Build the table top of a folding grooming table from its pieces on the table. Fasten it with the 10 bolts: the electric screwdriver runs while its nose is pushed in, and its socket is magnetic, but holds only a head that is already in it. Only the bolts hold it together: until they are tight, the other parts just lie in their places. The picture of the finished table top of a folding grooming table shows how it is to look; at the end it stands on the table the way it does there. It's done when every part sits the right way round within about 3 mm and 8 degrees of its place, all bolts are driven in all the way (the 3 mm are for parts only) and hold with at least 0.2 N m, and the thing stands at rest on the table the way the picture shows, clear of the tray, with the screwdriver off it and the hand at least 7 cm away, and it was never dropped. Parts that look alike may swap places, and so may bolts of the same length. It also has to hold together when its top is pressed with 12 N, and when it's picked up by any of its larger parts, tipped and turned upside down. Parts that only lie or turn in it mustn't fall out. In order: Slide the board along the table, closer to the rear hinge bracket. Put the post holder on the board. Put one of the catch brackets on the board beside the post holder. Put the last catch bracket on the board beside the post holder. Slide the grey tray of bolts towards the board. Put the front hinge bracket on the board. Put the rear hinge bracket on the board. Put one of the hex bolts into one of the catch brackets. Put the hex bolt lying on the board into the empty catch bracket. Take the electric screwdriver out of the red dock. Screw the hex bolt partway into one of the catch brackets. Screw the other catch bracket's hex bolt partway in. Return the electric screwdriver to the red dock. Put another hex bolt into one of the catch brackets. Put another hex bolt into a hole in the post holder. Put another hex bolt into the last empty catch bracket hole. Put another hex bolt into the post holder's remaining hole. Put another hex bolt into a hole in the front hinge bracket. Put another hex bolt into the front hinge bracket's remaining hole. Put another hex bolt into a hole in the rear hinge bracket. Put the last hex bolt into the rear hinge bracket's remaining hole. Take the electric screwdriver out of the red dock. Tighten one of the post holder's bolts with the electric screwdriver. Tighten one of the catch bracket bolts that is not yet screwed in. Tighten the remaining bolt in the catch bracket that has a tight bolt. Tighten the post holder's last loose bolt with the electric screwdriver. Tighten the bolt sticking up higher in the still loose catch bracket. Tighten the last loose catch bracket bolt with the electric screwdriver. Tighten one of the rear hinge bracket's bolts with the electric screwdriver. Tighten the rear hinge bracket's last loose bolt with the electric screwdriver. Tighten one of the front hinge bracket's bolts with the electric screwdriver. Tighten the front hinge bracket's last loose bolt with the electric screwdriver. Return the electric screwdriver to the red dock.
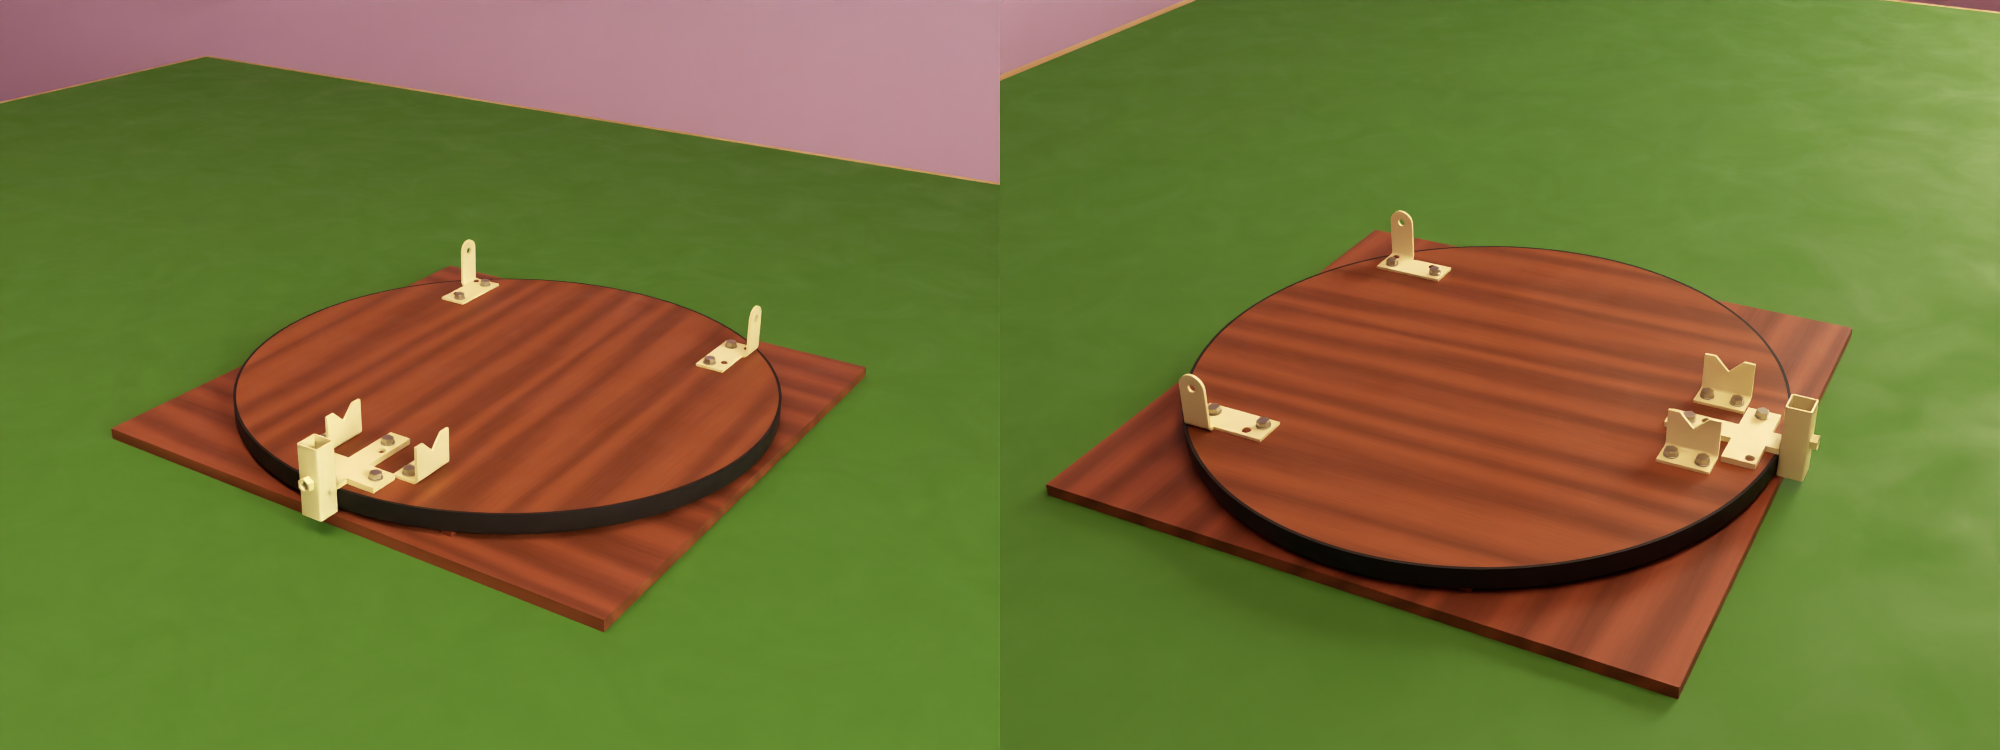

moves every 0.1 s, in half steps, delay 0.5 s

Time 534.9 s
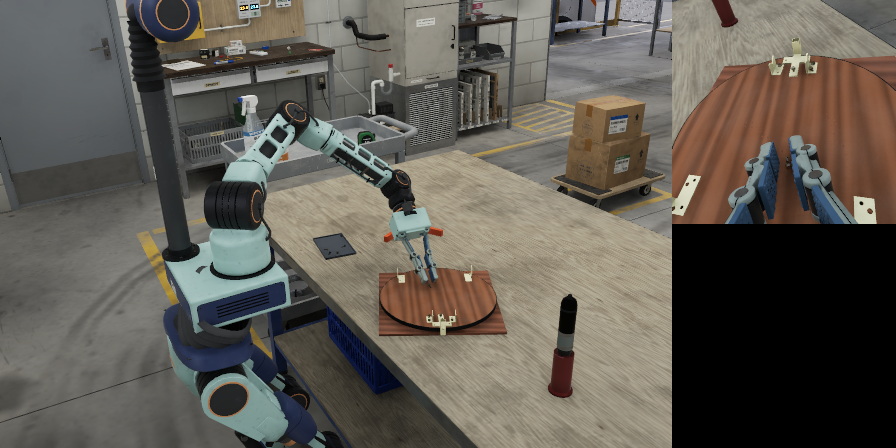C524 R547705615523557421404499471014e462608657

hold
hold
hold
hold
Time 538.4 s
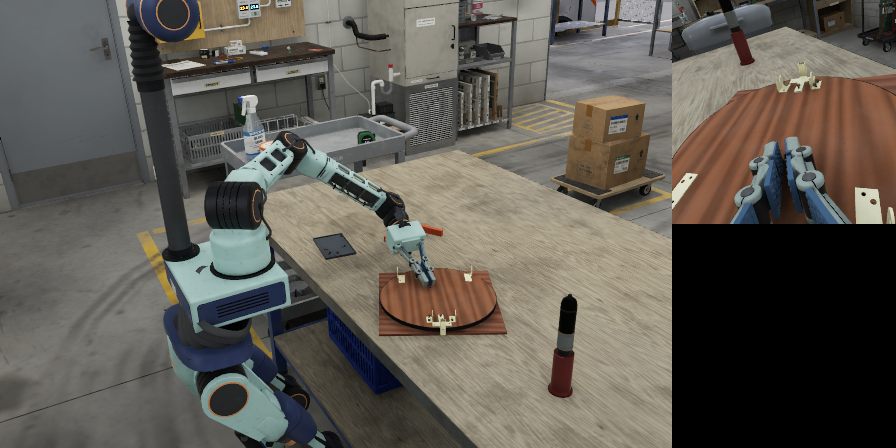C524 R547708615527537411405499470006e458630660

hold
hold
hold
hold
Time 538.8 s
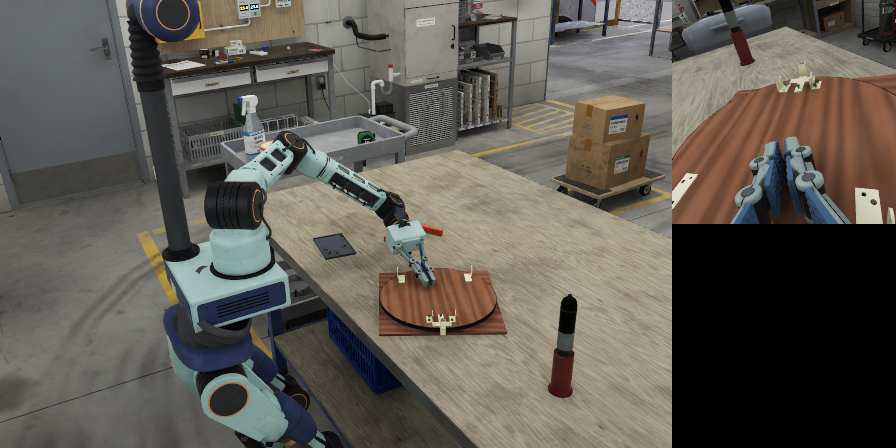C524 R547708615527537411405499470006e458630660

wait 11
R500498500502500500500
R500492496504502496500
R501486490511506489500
R504482476526514478500
R502484466538522466500
R503486458547528461500
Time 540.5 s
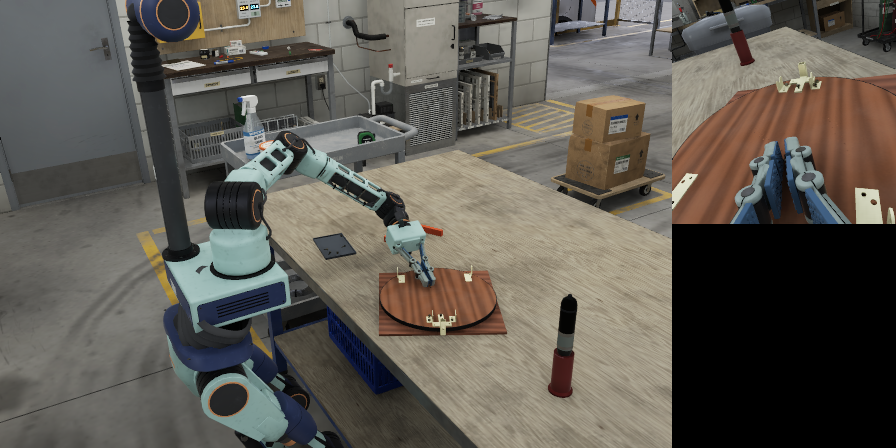C524 R547708615527537411405499470006e458630660

R503488456549532459500
R505488456549536461500
R503490456548540465500
R503492456546544469500
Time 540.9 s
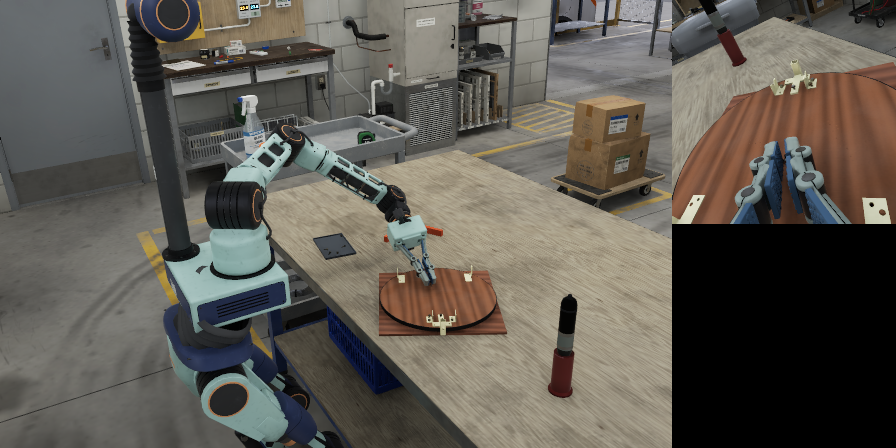C524 R548705612526546415404514478006e457624660

R505494456546548469500
R505494454546550471500e547422451
R503494454544550475500
R503494454543552481500
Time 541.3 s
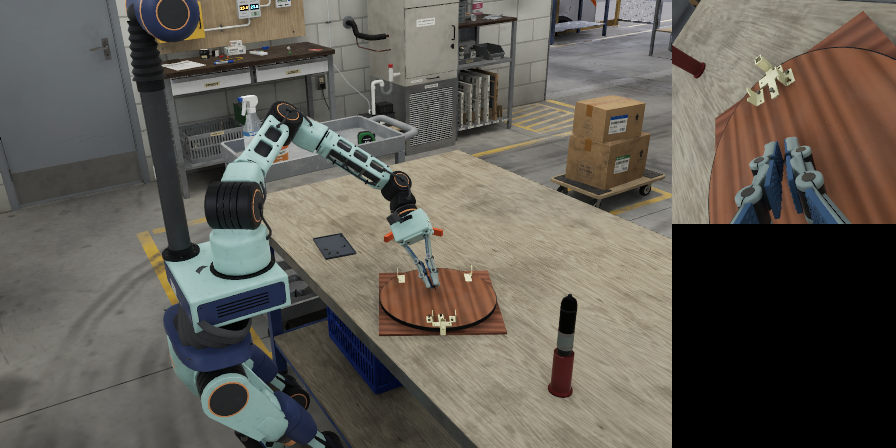C524 R549702603523567429411545513006e457609658

R505494454543554483500
R505496456541554487500
R503496456541558489500
R505496458539556493500
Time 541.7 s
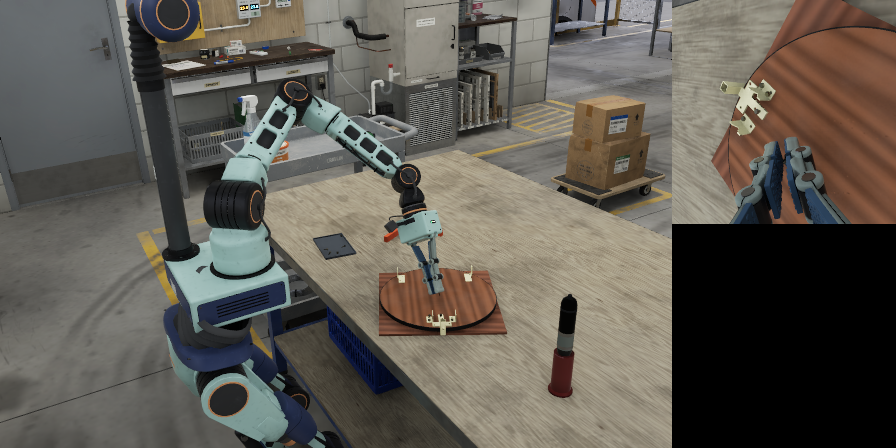C524 R550701593518584448436550558006e466593650

R504496462532548496500
R502498472524534500500
R501500484514522501500
R500500494506510500500
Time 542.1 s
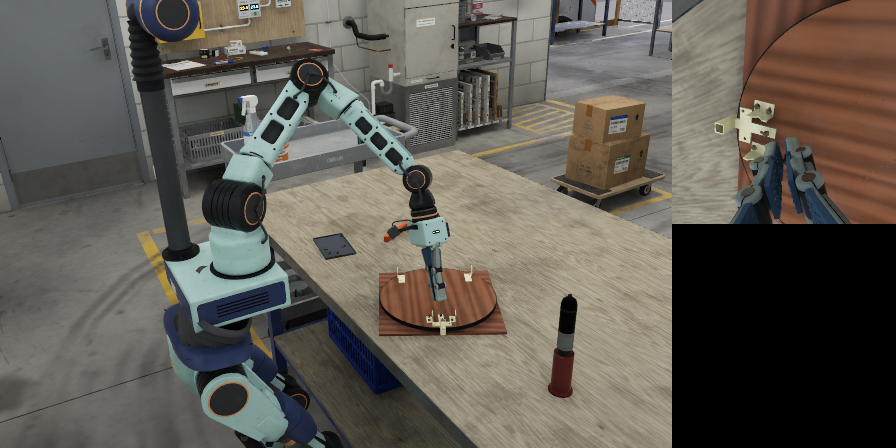C524 R551700583512595470472532591006e478579635

hold
hold
hold
hold
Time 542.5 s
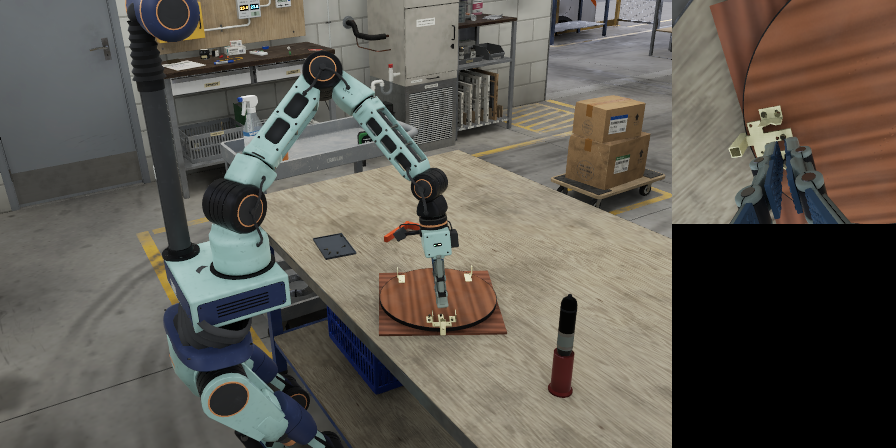C524 R551699576508599488504511599006e487572620

hold
hold
hold
hold
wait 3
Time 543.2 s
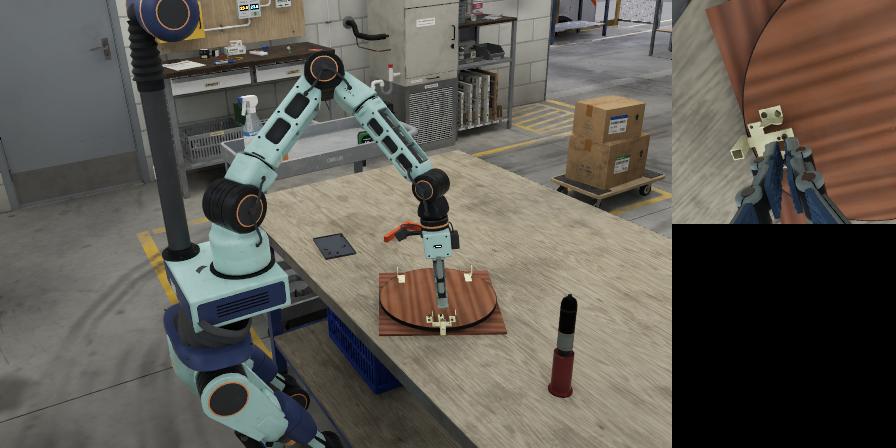C524 R551699576508599489506510599006e488572618

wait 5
R506502498
R512508499
R516514499
R516518499
R510520499
R504518498
R500514500
R500510500
R500506500
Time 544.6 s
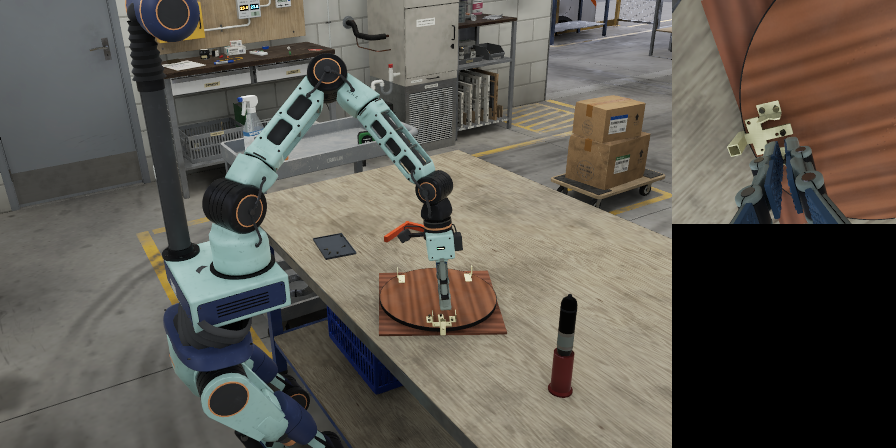C524 R554701575508599489506510599006e491574618

R500504500
hold
R500502500
hold
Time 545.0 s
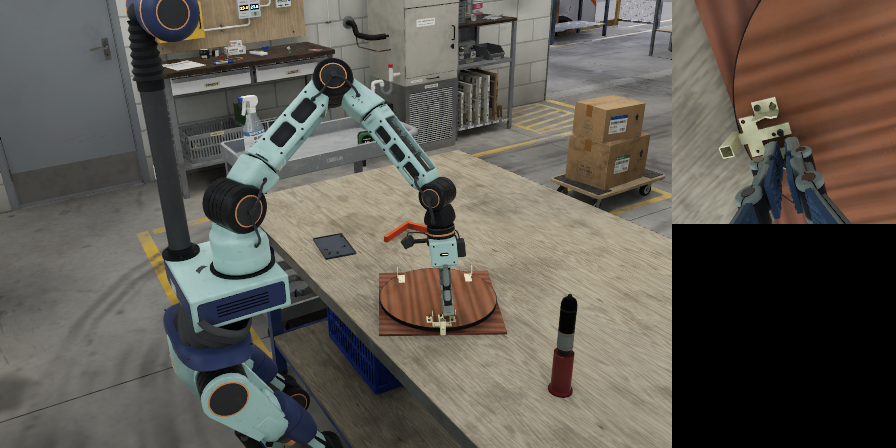C524 R555705575508599489506510599006e493576618

hold
hold
hold
hold
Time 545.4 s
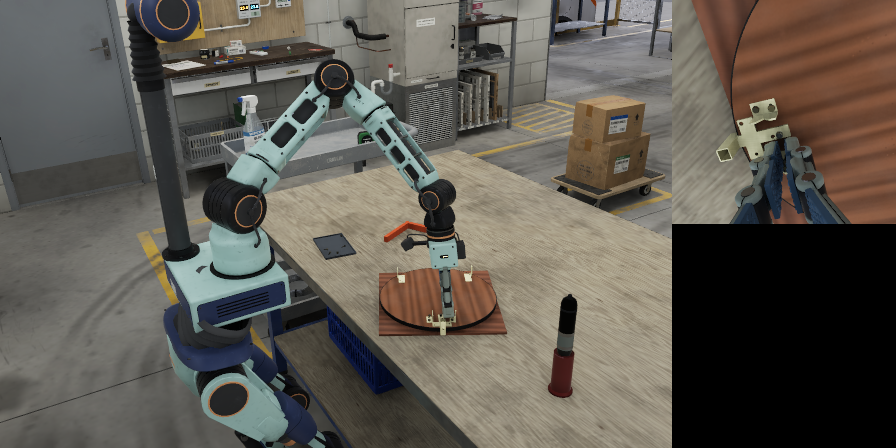C524 R555706575508599489506510599006e494577618

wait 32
R498500500
hold
hold
R500500500500500500514
R500500500500500500503
hold
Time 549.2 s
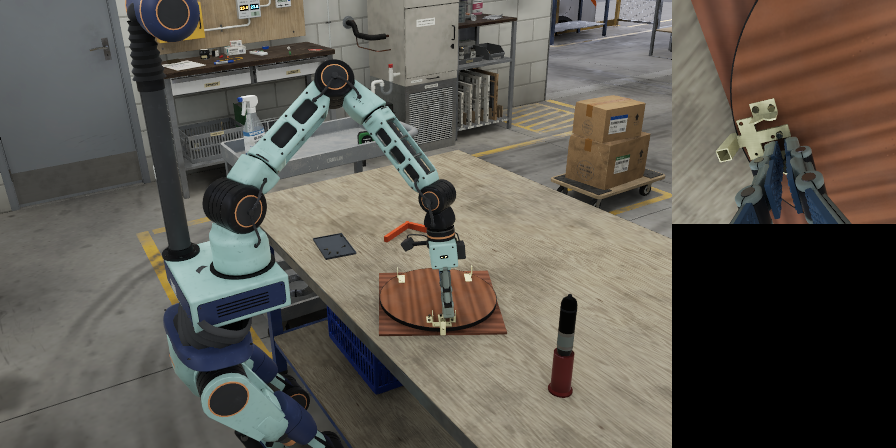C524 R555706575508599489506510599006e494577618

R500496502
R500488500
R500470500
R496460506500492500506
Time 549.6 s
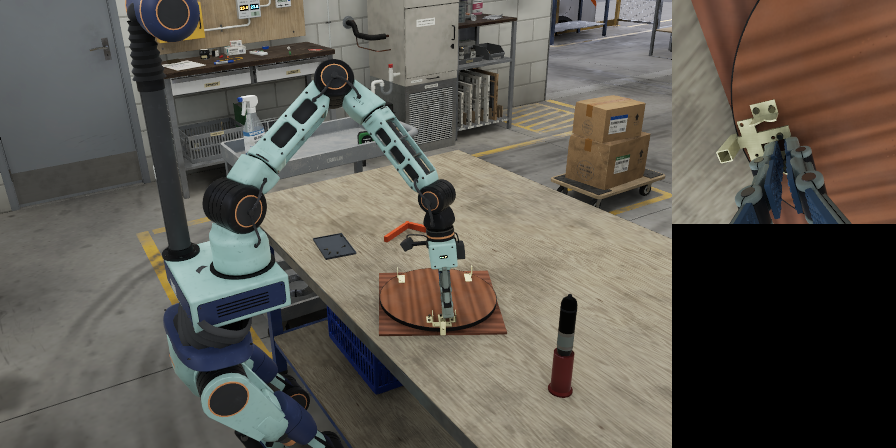C524 R555706575508599489506510599009e494577618

R484460523498472504500
R476470536497450508500
R467488548497434508500
R462500554495426510500
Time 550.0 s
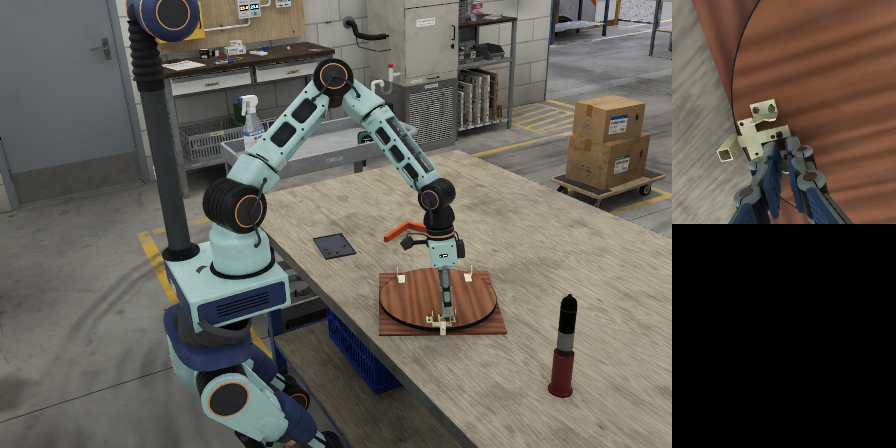C524 R555705575508599489506510599008e493576618

R460504560495422510500
R464506560495422510500
R462506556497422510500
R462504558497422508500
